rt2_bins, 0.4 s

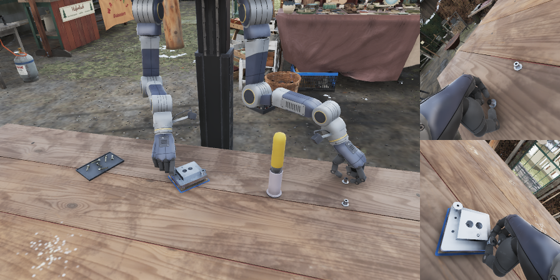R 483 -3 24, 0 1 -100, 94 35 0, 1, tips 18 35 105, 19 57 108, 7 45 65, -10 42 57, -22 41 52. L 375 572 6, 0 0 -100, -49 -87 0, 15, tips 17 -26 106, 17 -68 108, 6 -43 74, -10 -40 66, -22 -39 60. Base. Camera 1216 359 662, -81 -24 -54, -26 96 -4

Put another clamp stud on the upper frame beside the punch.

0 129 128 126 128 128 128 254 128 128 128 128 128 128 128 128 128 128 128 128 128 128 128 127 128 124 128 128 128 215 128 128 128 128 128 128 128 128 128 128 128 128 128 128 128 128 128 128
